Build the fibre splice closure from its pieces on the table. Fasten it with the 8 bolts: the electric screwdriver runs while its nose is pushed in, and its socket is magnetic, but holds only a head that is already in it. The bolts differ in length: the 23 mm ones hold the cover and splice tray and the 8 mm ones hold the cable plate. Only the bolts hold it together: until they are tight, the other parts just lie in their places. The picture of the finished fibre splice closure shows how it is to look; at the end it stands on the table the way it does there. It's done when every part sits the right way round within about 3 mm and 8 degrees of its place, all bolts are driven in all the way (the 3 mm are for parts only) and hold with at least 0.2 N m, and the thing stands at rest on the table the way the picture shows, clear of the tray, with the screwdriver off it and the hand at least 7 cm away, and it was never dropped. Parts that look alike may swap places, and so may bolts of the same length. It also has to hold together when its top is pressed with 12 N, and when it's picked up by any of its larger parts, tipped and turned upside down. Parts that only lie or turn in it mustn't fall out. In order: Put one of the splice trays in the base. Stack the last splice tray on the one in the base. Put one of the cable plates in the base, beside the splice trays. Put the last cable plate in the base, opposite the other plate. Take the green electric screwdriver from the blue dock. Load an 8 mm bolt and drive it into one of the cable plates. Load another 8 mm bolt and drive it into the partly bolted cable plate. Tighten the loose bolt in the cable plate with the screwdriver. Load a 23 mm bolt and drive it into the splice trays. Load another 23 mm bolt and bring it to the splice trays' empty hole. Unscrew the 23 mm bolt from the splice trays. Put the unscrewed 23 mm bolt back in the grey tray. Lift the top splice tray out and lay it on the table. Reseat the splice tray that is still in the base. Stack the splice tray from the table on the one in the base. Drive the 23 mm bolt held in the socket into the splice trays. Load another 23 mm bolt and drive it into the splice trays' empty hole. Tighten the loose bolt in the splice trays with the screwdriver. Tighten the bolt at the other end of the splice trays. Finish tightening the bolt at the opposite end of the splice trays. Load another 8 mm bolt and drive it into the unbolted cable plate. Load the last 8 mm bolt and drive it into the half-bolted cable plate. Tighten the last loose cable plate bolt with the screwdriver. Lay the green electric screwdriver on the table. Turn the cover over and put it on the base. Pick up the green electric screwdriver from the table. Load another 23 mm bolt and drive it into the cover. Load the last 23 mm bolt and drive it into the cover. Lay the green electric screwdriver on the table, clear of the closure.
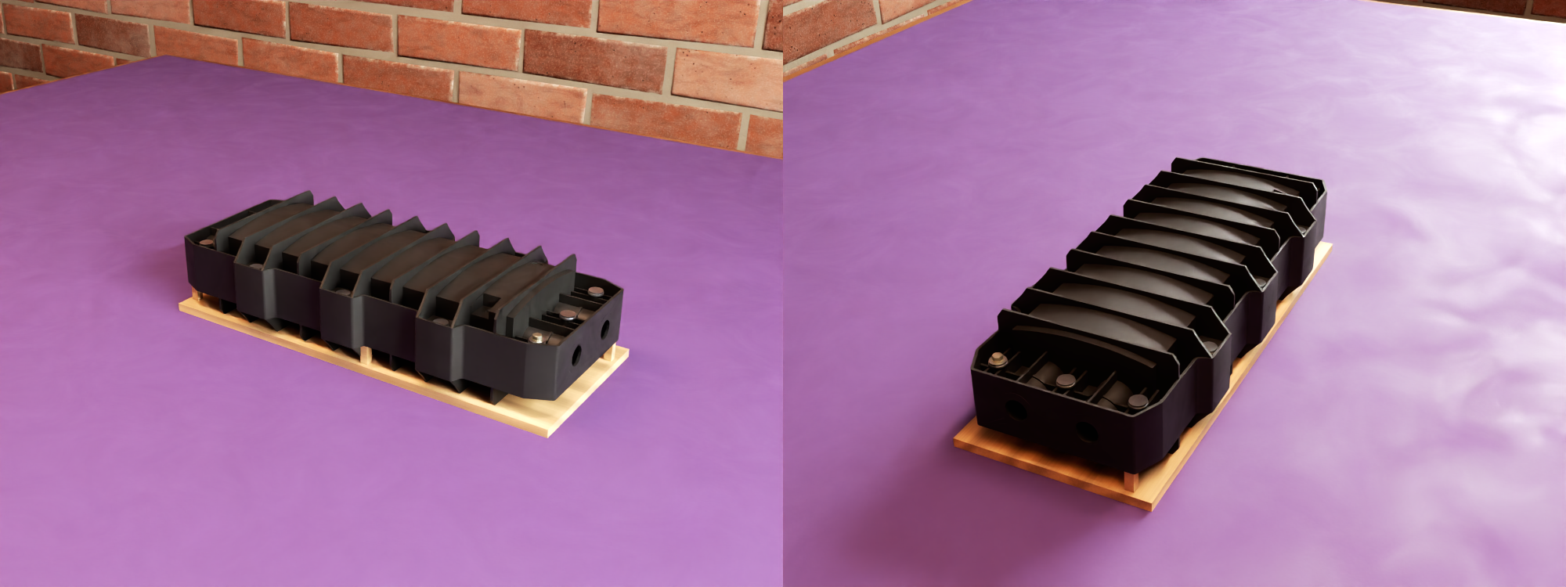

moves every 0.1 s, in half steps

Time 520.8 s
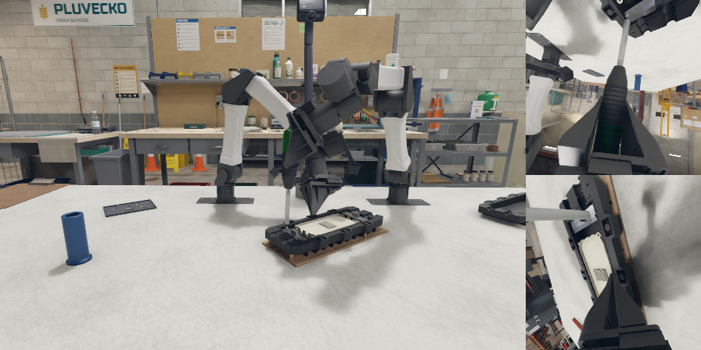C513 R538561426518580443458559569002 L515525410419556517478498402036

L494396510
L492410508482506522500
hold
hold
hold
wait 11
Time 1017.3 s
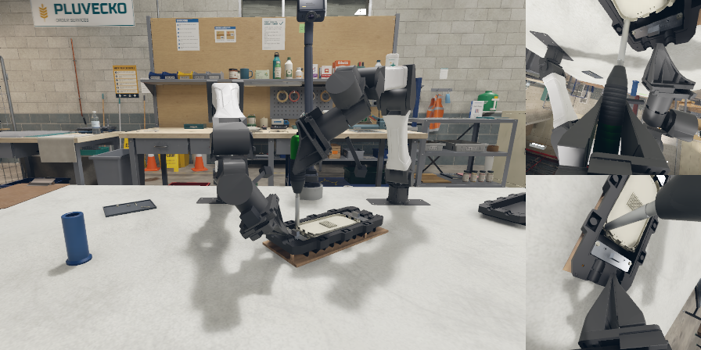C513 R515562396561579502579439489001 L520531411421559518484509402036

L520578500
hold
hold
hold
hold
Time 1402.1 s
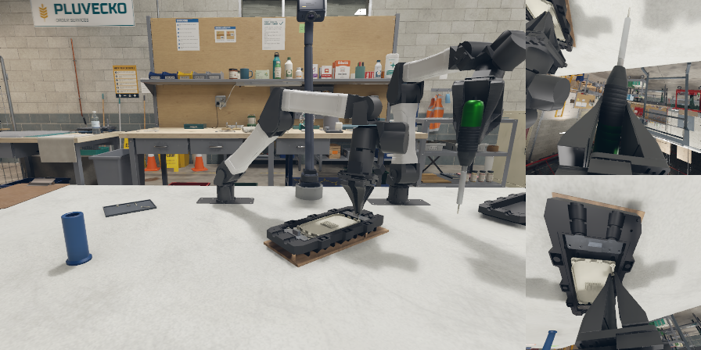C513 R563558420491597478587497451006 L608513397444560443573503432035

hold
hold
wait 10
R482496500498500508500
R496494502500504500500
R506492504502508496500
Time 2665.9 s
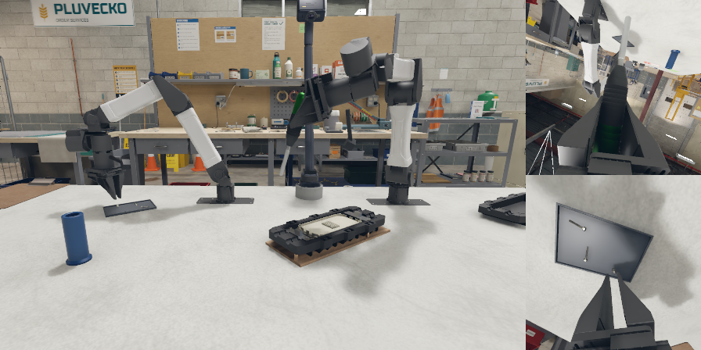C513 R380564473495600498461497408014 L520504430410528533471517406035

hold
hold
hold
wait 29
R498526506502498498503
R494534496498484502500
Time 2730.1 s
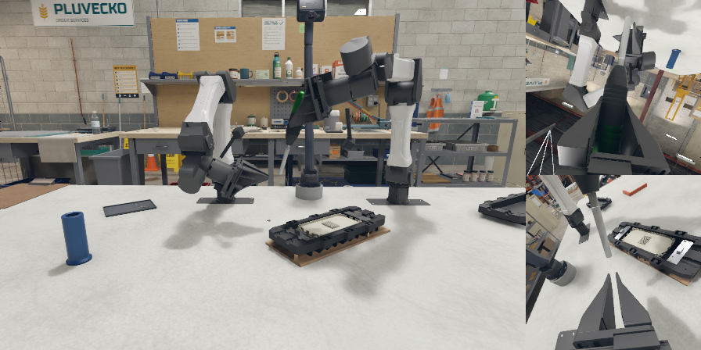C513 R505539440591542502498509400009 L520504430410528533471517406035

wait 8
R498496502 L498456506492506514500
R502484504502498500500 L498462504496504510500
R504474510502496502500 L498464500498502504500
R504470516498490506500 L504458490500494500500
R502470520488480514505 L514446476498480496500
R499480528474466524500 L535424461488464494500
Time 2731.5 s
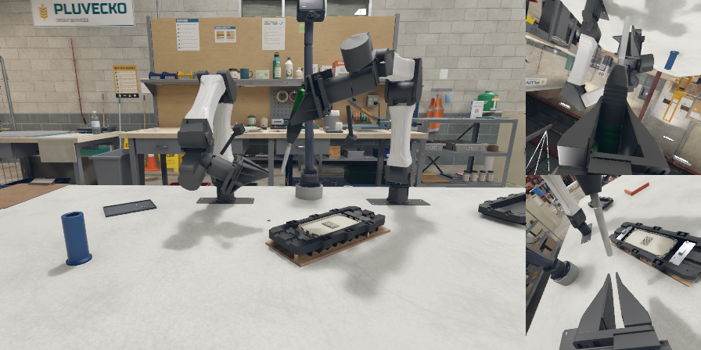C513 R505536441590543505501509400014 L521502430410530531474519405035

R501500530459450535500 L559420441484444490500
R500534526445434545497 L586434416480424486500
R496560520435422551500 L612442402478410486500
R490574512431412553500 L630450402478402486500
R484582502429408553500 L642470409482398486500
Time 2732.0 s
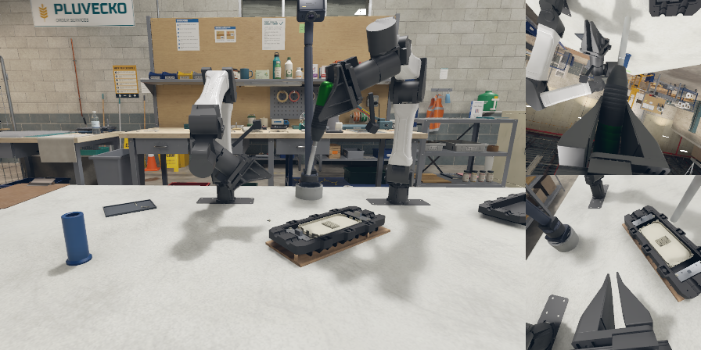C513 R507539446576563518533488406011 L534500417410543495513516402035

R478584488429406551500 L644484411484398486500
R474580478429404549500 L646488415484398488500
R473574465431404549500 L651484421482398490500
R473566452431404547500 L655474431478400494500
R475558440431404547500 L653466443474402496500
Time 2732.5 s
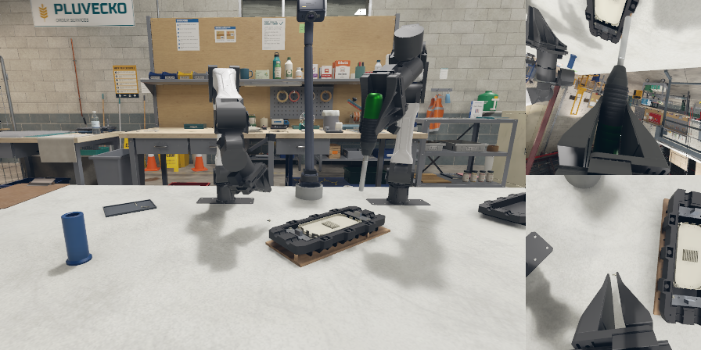C513 R506552445540588524583475451011 L563509405438559448569510428035

R479550428433404545500 L649460455472406497500
R487540418435404545500 L637460464470414499500
R498530414439410541500 L621460472470426501500
R508520416445420535500 L594460478472442503500
R515512428454434527500 L566456479
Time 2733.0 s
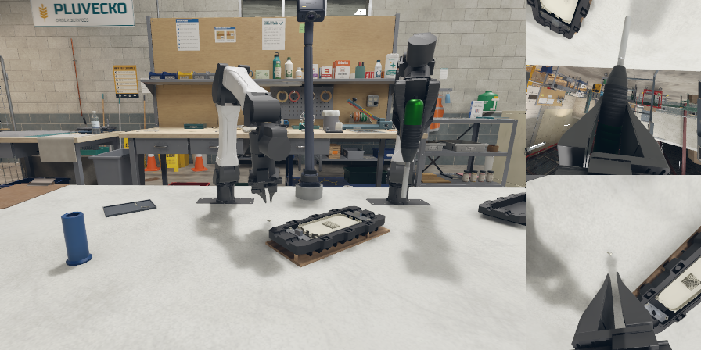C513 R507557436511599506599488506011 L585512404470561427593501462035

R521506444466452519500 L536450481
R523502458476468512500
R519500468 L504446480474492510500
hold
R508502476492492502500
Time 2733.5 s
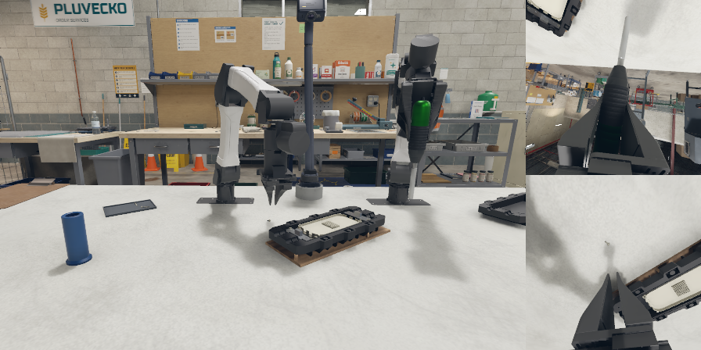C513 R510557432505600498598495522011 L588512404474561425594500467035

hold
hold
hold
hold
hold
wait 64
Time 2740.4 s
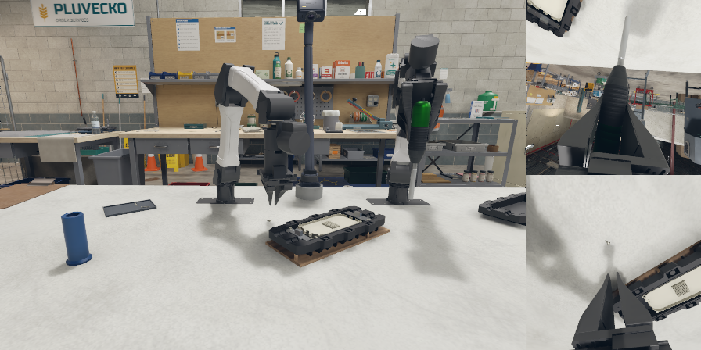C513 R510557432505600498597496523011 L588513405474561425595500467035

R506502480494496500504
R504502488492482498500
R500502496490464496500
R498508506488440496500
R498516516486416498500
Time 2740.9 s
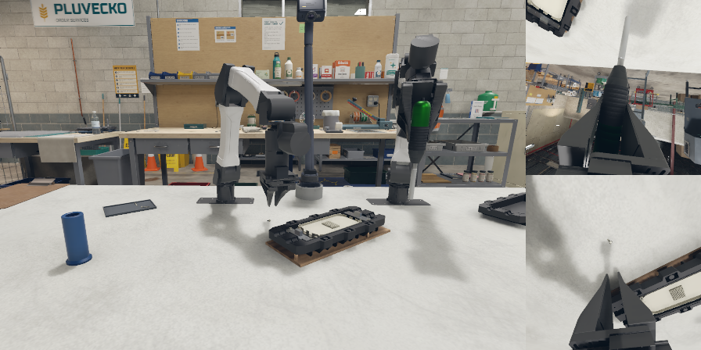C513 R509558432506600497594496535015 L588513405474561425595500467035

R497522528486402498500
R499526530484396498503
R502530526484406496500
R504532522488424496496
R502534516494448498500
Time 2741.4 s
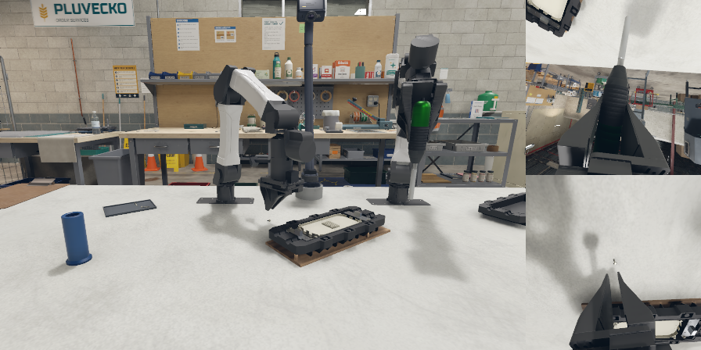C513 R508564441506600498565498576014 L588513405474561425595500467035

R498538512500470502500
R498530508500484502500
hold
R500518502
hold
hold
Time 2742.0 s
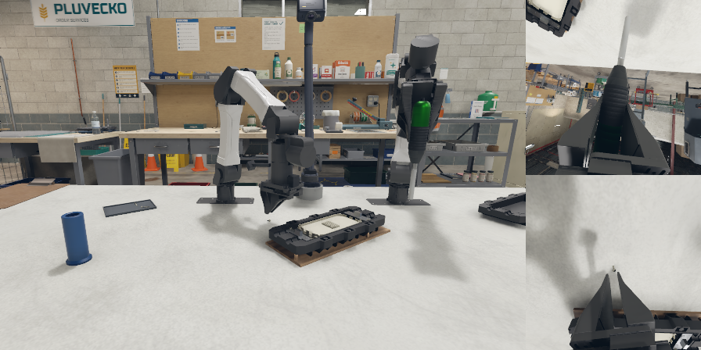C513 R508567442505600499559498581014 L588513405474561425595500467035

hold
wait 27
R502520496498498502500
R504530492496502502500
R504540492
R504548494
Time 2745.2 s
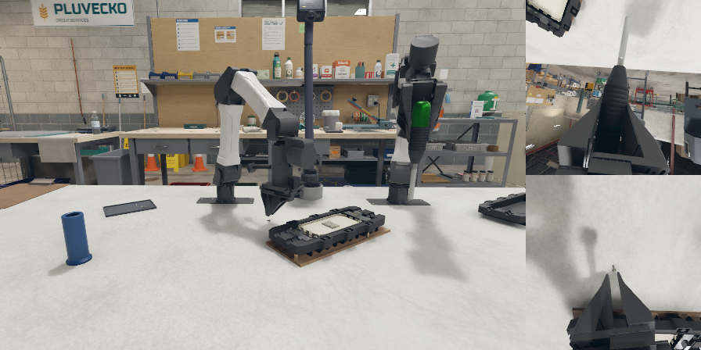C513 R508569441506600498559498581014 L588513405474561425595500467035

R500548498
R500542502498502504500
R498534504498502504500
R496528504500502504500
hold
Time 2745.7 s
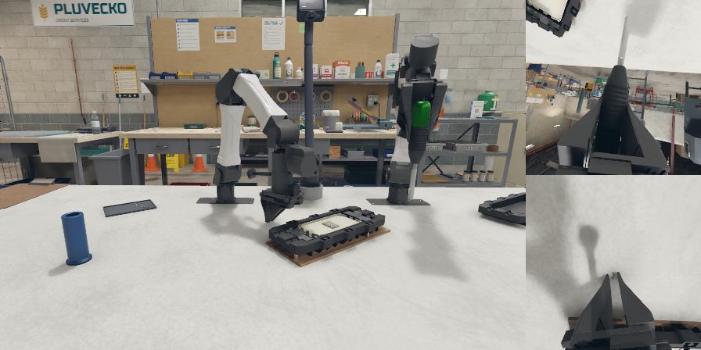C513 R508573442505600499559498581014 L588513405474561425595500467035

R496520502
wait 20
R496520502500502504496
hold
R496520500500502504497
hold
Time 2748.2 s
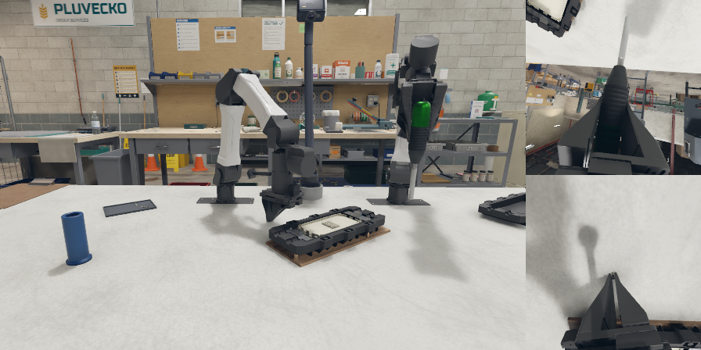C513 R508573442505600499559498580006 L588513405474561425595500467035

R496520502500502504497
hold
hold
R494520500500502504505
hold
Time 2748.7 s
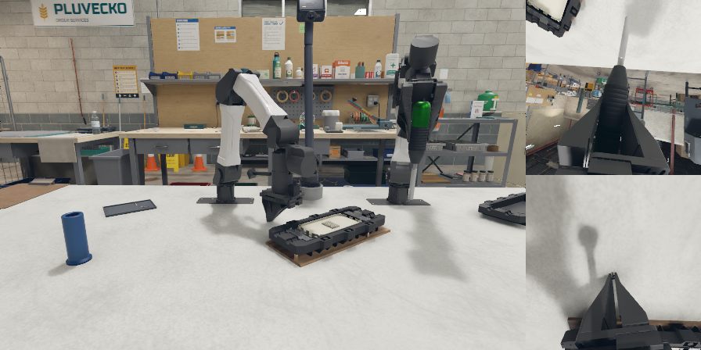C513 R508573442505600499560498580006 L588513405474561425595500467035

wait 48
R498504500500500502500
R500482500502498498500
R500470500502496496500
R498462500502492496500
R502456496498472496500
R506456490496448494500
R510466486492416492500
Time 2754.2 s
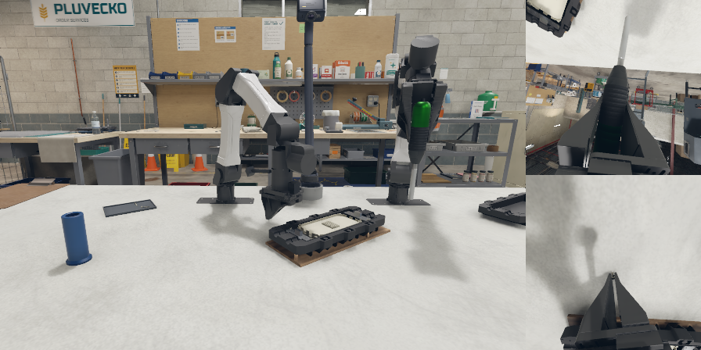C513 R508570442505600500554497584006 L588513405474561425595500467035

R514484486490386492500
R518492492488370494500
R518496498490368496500
R512500508492390496500
R508500510496422496500
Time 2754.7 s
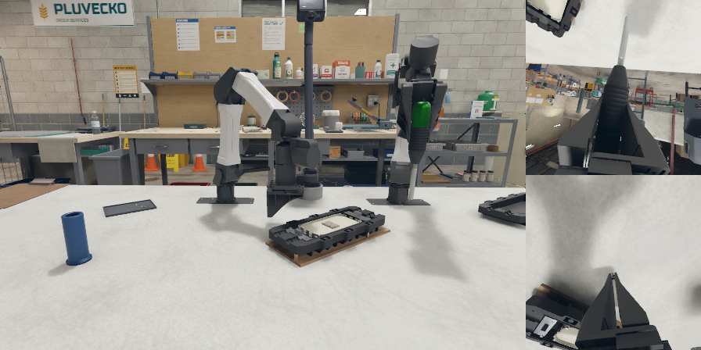C513 R510569441506600499495501600006 L588513405474561425595500468035

R508498508
hold
hold
R506498506
hold
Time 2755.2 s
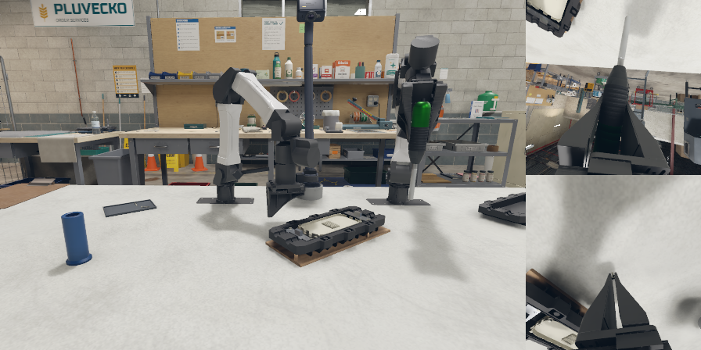C513 R510569441506600500477502597006 L588513405474561425595500468035

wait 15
R500508504502498500500
R496518502506500506500
R492528504510502510500
R490534506512502514500
R492528506
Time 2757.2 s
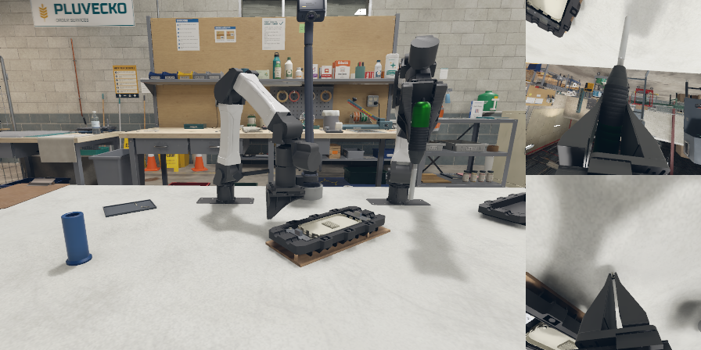C513 R509572442503600503477498597006 L588513405474561425595500468035

R496516502
R500506498
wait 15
R500506498502500502514
R500506498502500502508
hold
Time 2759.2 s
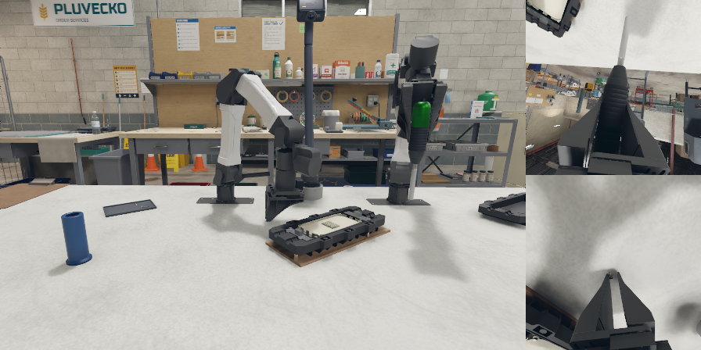C513 R508573443501600506477494597014 L588513405474561425595500468035

R502506492498500502500
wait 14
R500502492498502502500
R496486494496506502500
R492472496496514502500
R488462500496530502500
R482458506496550504503
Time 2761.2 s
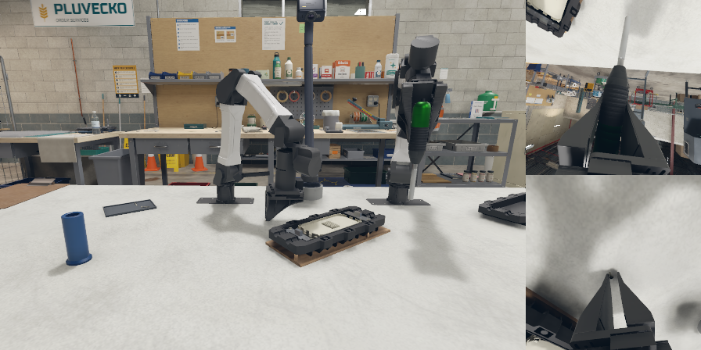C513 R507572444500600507482494598014 L588513405474561425595500468035

R474460518496574506500
R467466529496594508495
R469472535496610510500
R473476538496620508500
R477480538498626508500
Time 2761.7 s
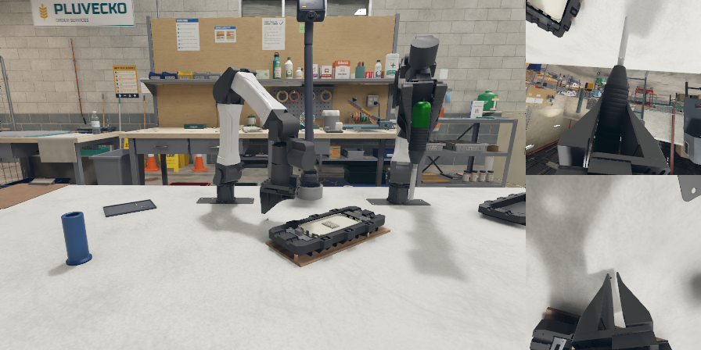C513 R504568447501600505532495595012 L588513405474561425595500468035

R481484536498628508500
R483486536500628508500
R487488536502628508500
R493488532502628508500
R498490526502628508500
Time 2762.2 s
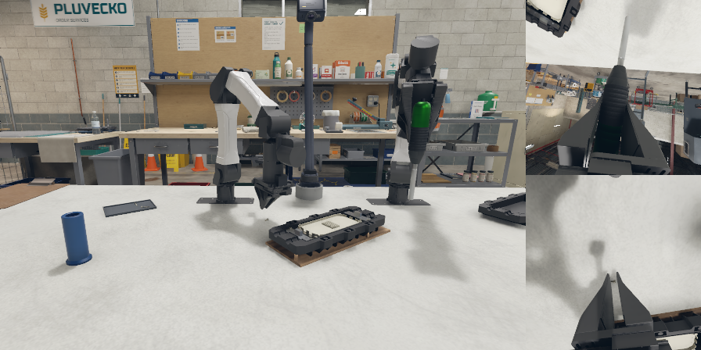C513 R504566451503600503585496553012 L588513405474561425595500468035

R502490522502628508500
R502492516502626508500
R502492510502626508500
R502492504502628506500
R502494498502628506500
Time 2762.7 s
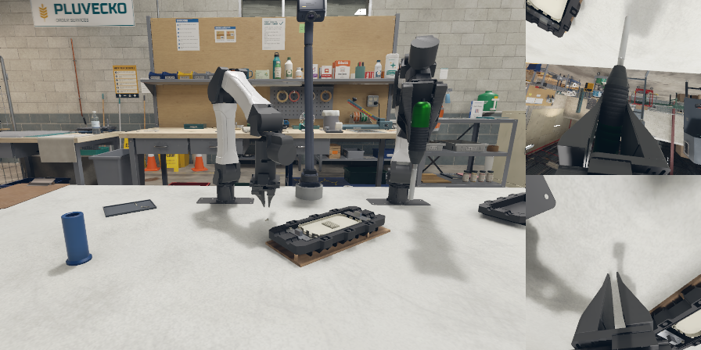C513 R506564451504600501599497488012 L588513405474561425595500468035

R500494494502628506500
R498496488502628506500
R496496484504626506500
R492496478504626504500
R491496472502624504500
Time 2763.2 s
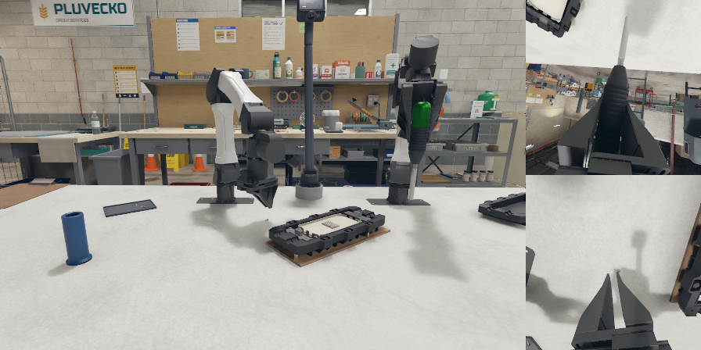C513 R507563448504600500574497433012 L588513405474561425595500468035

R491498462498616500500
R491500456494604496500
R489506460494584496500
R489512468494562498500
R490522480496538500500
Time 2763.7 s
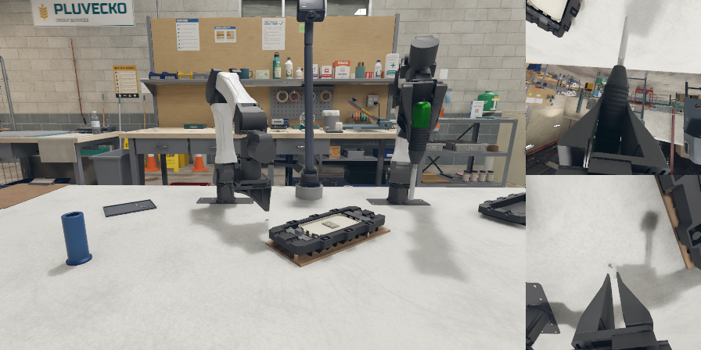C513 R506564443504600498527497404012 L588513405474561425595500468035

R490526490500522502500
R490524494500512504500
hold
hold
hold
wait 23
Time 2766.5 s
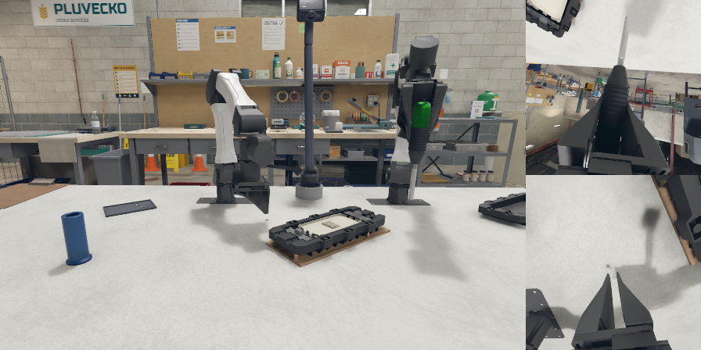C513 R505565442504600498522497403012 L588513405474561425595500468035

hold
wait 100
R494512496500502502500
R496502502502484500500
R498492510504460500500
R496486512502436498500
